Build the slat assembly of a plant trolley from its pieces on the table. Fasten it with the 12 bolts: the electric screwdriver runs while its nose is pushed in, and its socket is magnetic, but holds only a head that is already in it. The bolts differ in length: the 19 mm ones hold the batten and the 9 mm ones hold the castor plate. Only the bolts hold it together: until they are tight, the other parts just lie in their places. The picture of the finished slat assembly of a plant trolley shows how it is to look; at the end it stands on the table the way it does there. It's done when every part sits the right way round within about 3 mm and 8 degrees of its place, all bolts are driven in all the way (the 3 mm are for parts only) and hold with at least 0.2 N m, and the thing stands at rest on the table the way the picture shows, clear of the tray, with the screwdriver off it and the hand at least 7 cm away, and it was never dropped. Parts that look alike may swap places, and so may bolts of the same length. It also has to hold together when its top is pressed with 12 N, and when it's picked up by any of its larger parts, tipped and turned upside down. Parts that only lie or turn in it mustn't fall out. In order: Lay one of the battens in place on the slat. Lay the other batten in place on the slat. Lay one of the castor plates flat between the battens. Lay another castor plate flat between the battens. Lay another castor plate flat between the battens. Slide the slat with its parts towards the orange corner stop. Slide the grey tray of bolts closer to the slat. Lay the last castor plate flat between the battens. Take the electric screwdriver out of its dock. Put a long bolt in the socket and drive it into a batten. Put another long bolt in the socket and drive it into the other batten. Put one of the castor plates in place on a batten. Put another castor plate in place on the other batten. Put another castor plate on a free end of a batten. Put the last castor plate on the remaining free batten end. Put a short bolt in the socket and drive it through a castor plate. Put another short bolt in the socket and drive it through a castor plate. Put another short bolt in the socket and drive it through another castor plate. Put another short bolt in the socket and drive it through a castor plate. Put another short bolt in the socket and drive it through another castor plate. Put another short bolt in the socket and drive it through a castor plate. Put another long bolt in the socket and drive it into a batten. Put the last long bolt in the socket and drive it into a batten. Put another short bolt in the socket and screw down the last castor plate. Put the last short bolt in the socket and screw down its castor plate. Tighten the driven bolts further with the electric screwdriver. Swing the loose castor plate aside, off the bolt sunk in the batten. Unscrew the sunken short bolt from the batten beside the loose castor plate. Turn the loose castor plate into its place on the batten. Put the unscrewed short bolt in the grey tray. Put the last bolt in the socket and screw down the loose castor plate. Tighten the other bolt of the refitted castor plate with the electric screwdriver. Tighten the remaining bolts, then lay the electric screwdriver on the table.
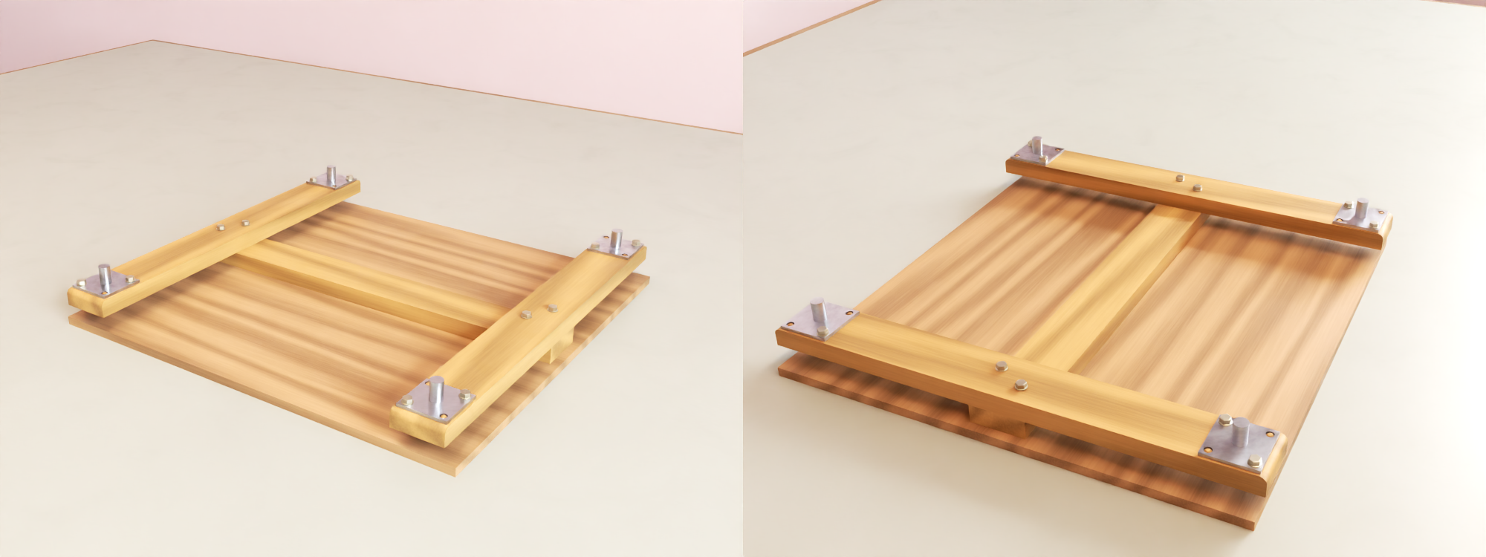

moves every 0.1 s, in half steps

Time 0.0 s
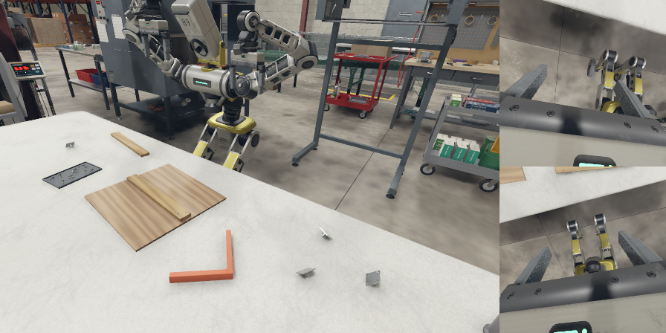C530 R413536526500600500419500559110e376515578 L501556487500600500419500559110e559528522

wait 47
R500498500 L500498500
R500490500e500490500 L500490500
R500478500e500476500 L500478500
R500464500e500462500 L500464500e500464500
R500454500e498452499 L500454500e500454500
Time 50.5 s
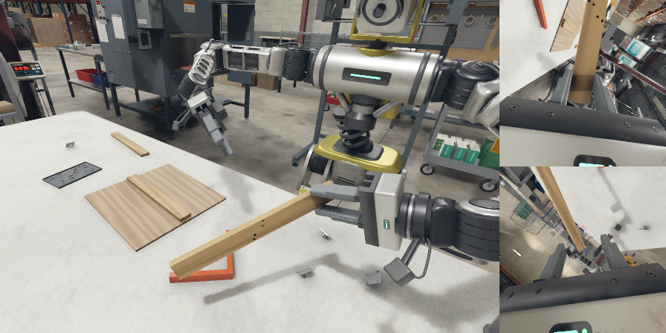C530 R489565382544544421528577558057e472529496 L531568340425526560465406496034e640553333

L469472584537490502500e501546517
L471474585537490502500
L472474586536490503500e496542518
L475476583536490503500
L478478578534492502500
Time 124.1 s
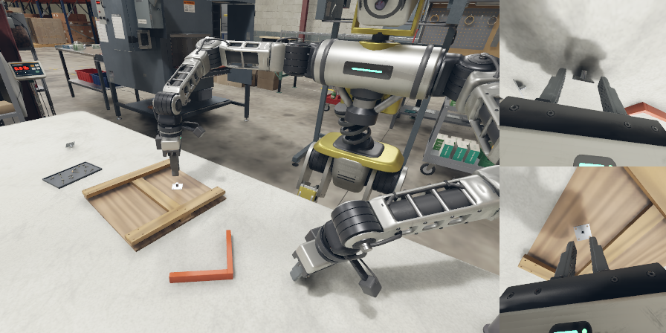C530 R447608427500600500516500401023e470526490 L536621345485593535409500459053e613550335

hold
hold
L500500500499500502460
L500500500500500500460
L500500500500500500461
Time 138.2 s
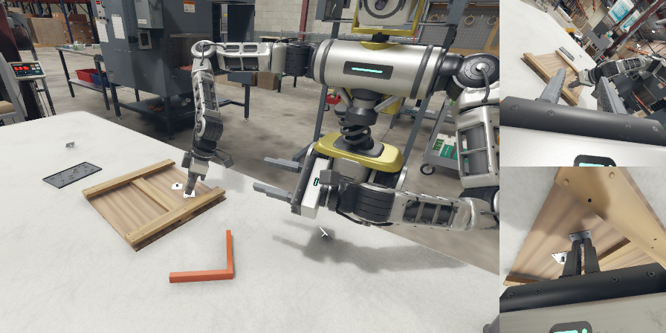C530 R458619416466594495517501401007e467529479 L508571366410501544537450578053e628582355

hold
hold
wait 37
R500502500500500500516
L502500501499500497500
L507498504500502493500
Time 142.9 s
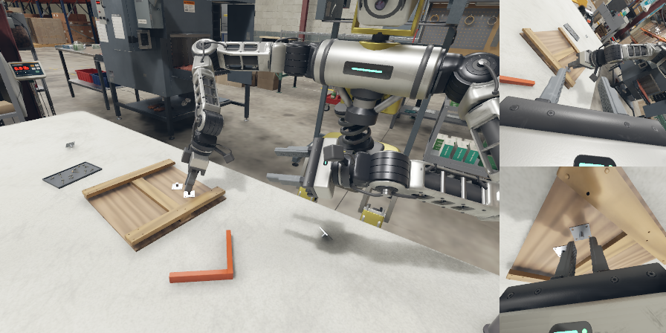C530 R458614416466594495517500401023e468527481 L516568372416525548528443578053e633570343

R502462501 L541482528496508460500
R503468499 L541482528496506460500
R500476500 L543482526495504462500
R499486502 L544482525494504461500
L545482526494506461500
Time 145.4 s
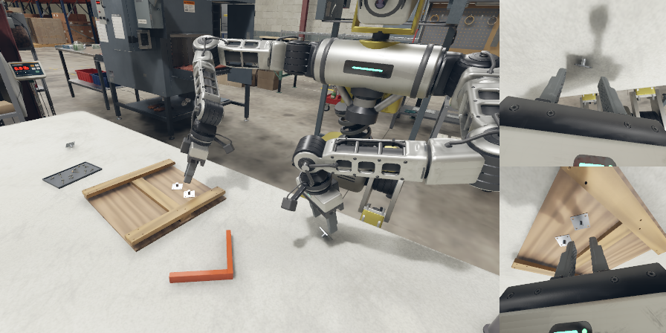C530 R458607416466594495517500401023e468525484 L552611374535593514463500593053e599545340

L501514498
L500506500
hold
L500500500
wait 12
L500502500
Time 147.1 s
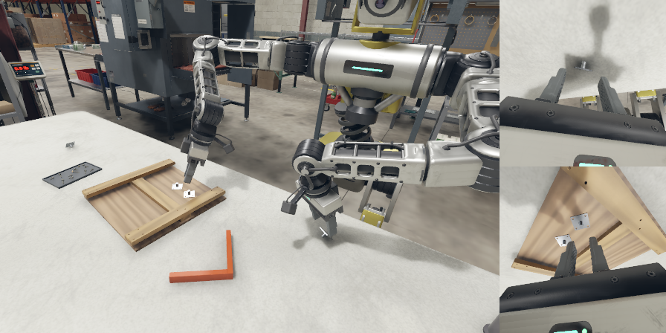C530 R458607416466594495517500401023e468525484 L552612374535593514463500593053e599546340

L502506501
L506514501
L508522503
L510528504
L511532505
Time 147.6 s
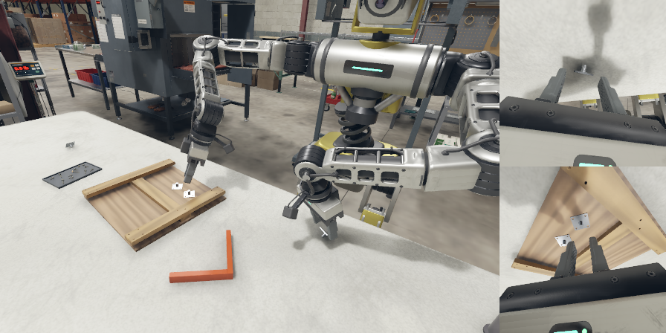C530 R458607416466594495517500401023e468525484 L554616374535593514463500593053e600549340

L511528505
L508520503
L505512503
L502506501
hold
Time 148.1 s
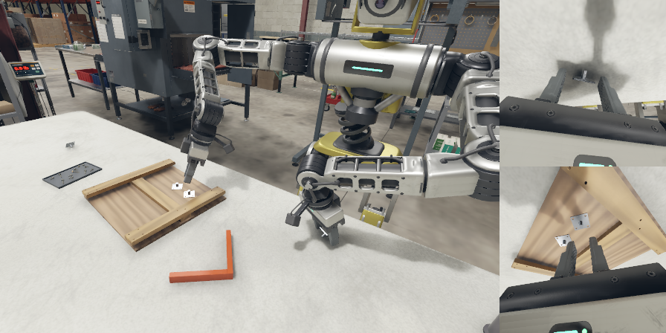C530 R458607416466594495517500401023e468525484 L556621375535593514463500593053e601551341

L500500500500498500460
L499500502500498500460
L500500500500500500462
hold
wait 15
R501498498 L500498500
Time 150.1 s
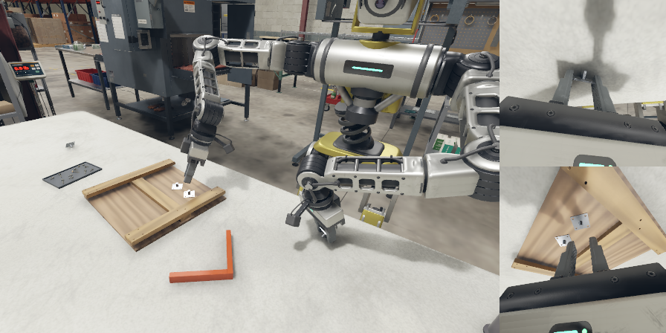C530 R458607416466594495517500401023e468525484 L556621375535593514462500593031e601551341

R505494491498496496500 L500490500
R512486484496492491500 L500478500
R521476473492486486500 L500464500
R530468462491478480500 L497452501502502501500
R535462456487474475500 L489444498506504506500
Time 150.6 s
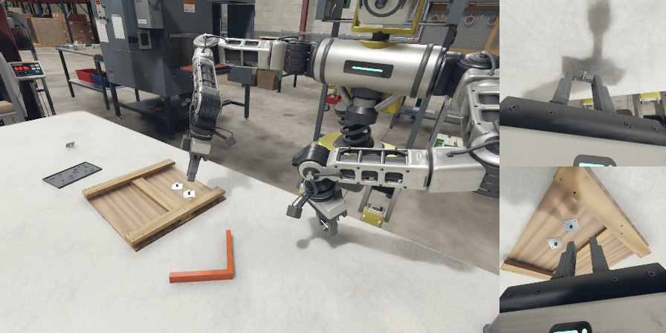C530 R462603411476596487526494404023e468524485 L556614375534593514463499593031e602548339

R538458453484472473500 L479448499510508511500
R540456450482470475500 L467460501516514519500
R541454448482470475504 L457470501523518528500
R540458450481470474500 L450480502526522535500
R541460453478470475500 L446484500525524539500
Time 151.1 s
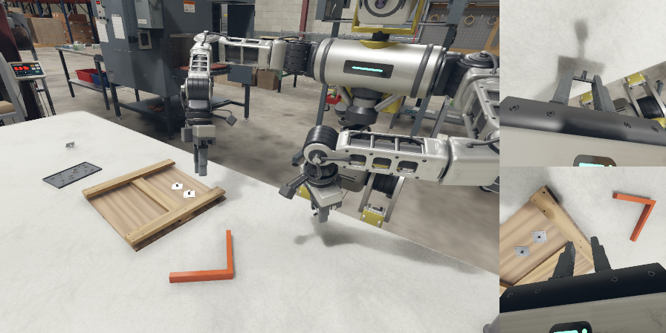C530 R472592399501596471545473415027e468522485 L548604375521595524475481595031e604546337

R541464453477470476500 L443482498523524542500e516506493
R540464450476472478500e496496483 L442480495520524543500
R540466450476472478500 L441478496519524545500e513514498
R541468453475474480503e497502479 L442480499517522545500
R537476459477476481500 L444484499514522546500
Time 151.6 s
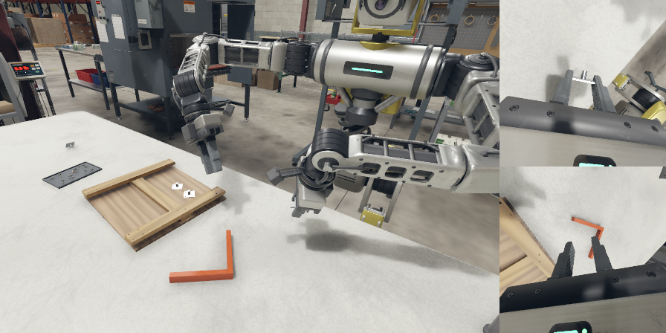C530 R484582385533583455557444439030e468523481 L531599375489589544512458590031e608549337

R530474462479480485494 L443480498513522548500
R522486476486486489500 L445488497510520548500
R514490485490492494500 L444488496507518549500
R506494494 L444488496506518551500
L443488498503516551500
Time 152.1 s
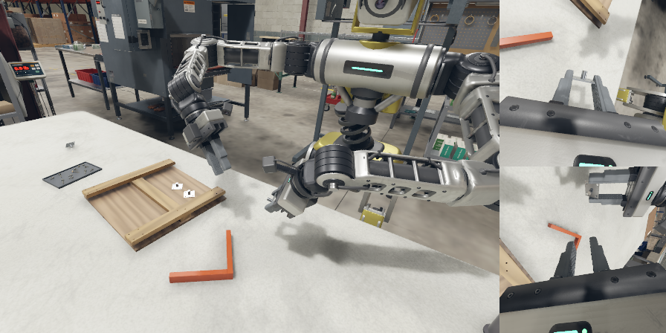C530 R489578379545573449558433454024e467525477 L516595374461573556547463580031e609557340

R500500500 L444488496502514550500
L445486494501512552500
L446486492500510554500
L448486493496508552500
L454488495495506546500
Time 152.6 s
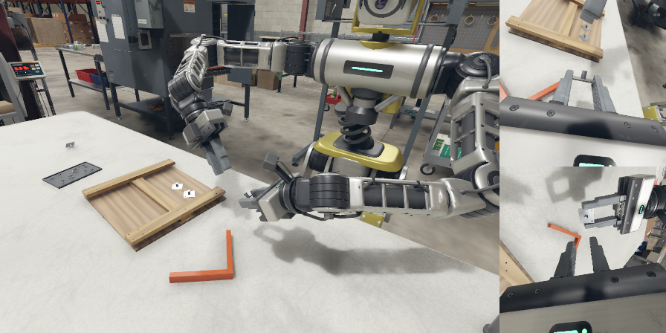C530 R489578379545574449558433454024e467525477 L501591372438549562567491574031e607566347

L462492497495504539500
L473496498497502528500
L484496499498500518500
L493498500
hold
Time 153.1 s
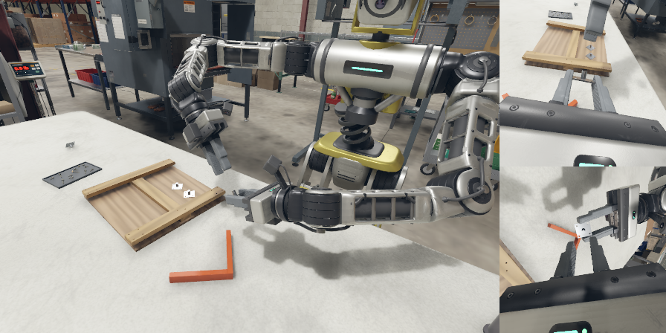C530 R489578379545574449558433454024e467525477 L495590372430535562568508573031e604571352

hold
L500500500
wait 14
R501502498
R506506494
R511512490
R515522483
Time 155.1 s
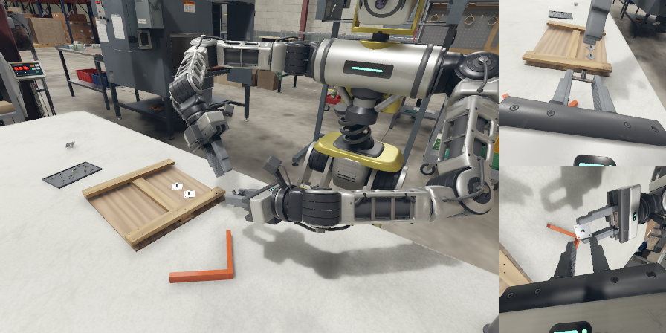C530 R489579378545574449558433454024e467525476 L495590372430535562568508573031e604571352

R518528478
R517526480
R515524483
R514522485e499502478
R513520487
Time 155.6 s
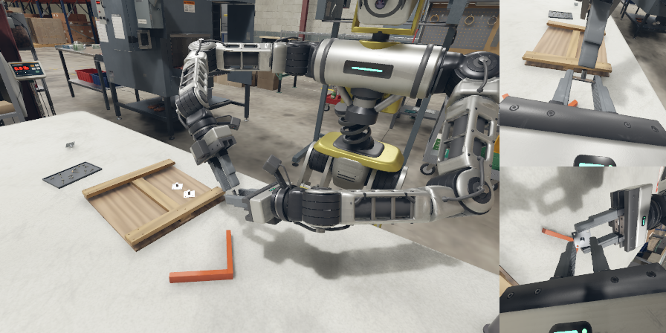C530 R494586373545574450558433454024e466527470 L495590372430535562568508573031e604571352

R510514492
R508510495
hold
hold
R500500500500500500476
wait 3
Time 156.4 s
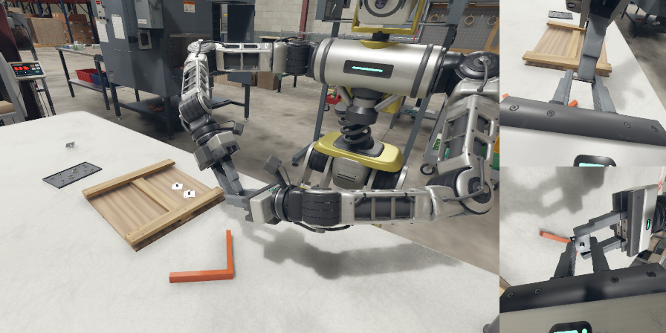C530 R496588371545574449558433454024e466528468 L495590372430535562568508573031e604571352

hold
hold
hold
hold
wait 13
L500500500500500500522
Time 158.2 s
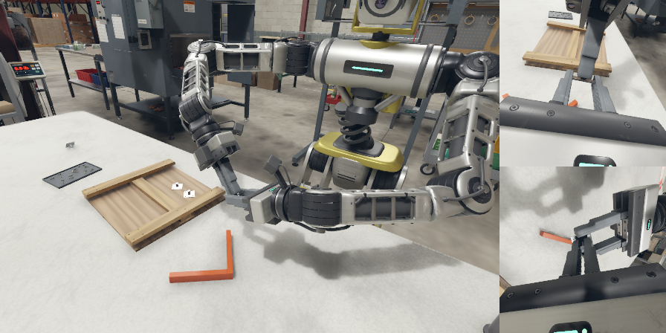C530 R496588371545574449558433454007e466527468 L495590372430535562568508573031e604571352

hold
hold
hold
hold
L504498498
L510494492
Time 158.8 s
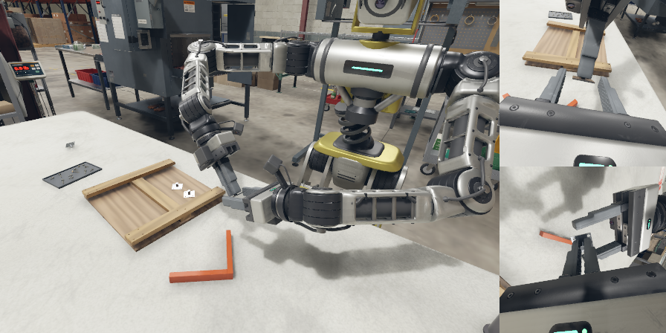C530 R496588371545574449558433454007e466527468 L495589371430535562568508573053e605571351

L518490483
L527484475
R492502502504500500500 L533482469500502500500e531492477
R481502505508504503500 L537482467
R463506507514510504500e500486496 L528486473
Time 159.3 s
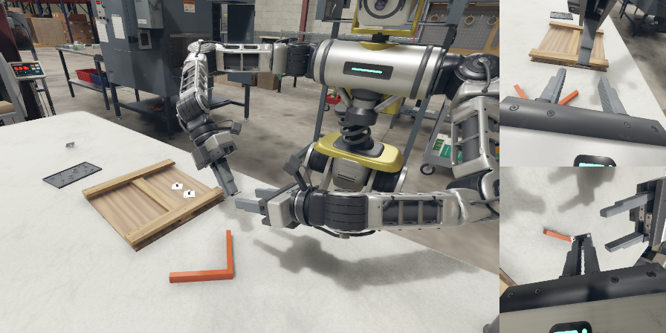C530 R493589372543576452557435450007e466528468 L503585364430535562568508572053e611570347

R443510512520514505500 L519490484e517496492
R426516518529518506500e500482486 L509496494
R413522524534524509500 L504502498e505508496
R405518524533526511500e500476477
R406526527535528512500 Le501504498
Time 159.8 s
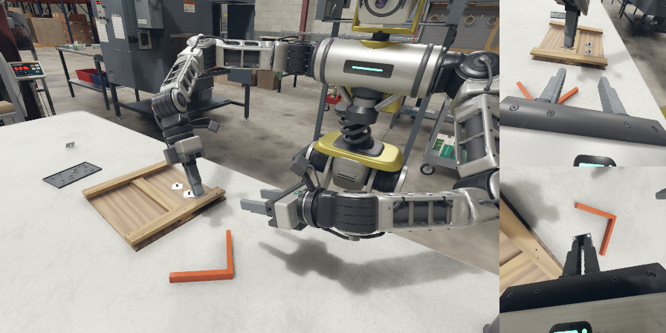C530 R471593378530590467548456424007e467524465 L505584363430535562569508572053e613569346

R405524521532528513500e503484464
R406530522531528514500 Le501508498
R405526521529528518500e506494457
R407536525529528518500
R412532521524526517500
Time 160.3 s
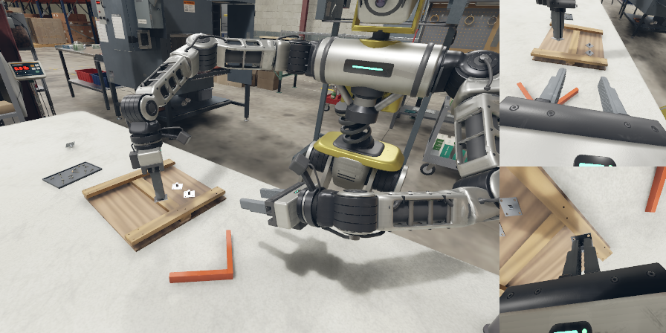C530 R449600383512598486532483407007e468523454 L505584363430535562569508572053e613568346

R418538522523526516500 L500502500
R433538517519522514500
R449540513514514511500
R471542508507508507500
R486542503502504504500
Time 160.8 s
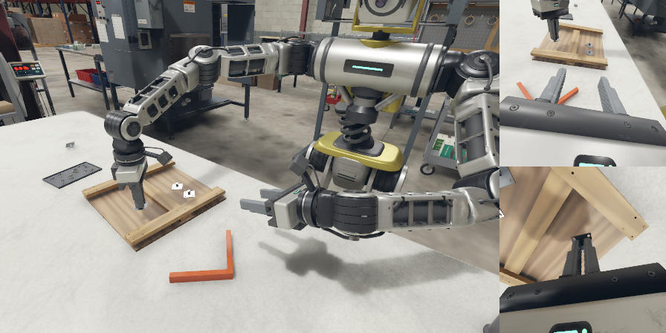C530 R433611388500600500516500401007e471530443 L505584363430535562569508572053e613568346

R496540500e507518485
R501534498
R501524498
R500516500
R500512500
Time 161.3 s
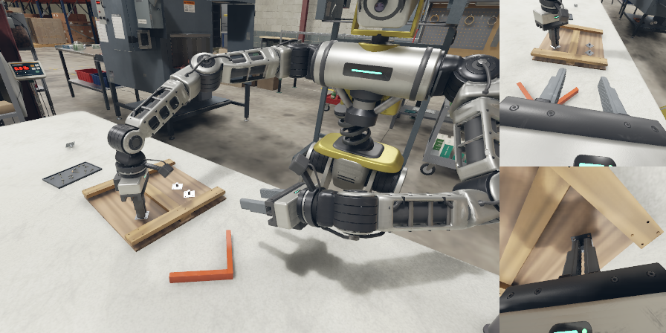C530 R433619388500600500516500401007e472534440 L505584363430535562569508572053e613570345

R501508498
R500508500
R499508502
hold
hold
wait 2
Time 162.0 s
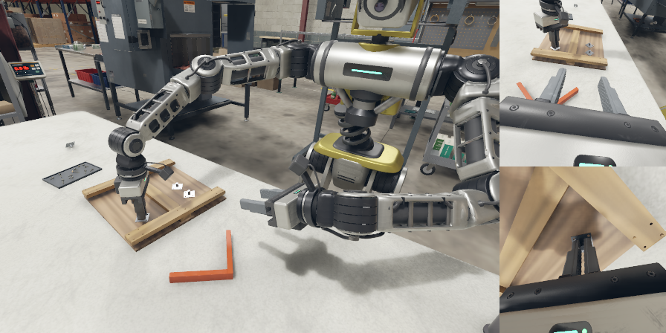C530 R433620387500600500516500401007e473535440 L505584363430535562569508572053e613570345

hold
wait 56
R500500500500500500516 L499498494
L497494486499498497500
R500498500 L491488473500498496500
R500492500 L484484453500498493500
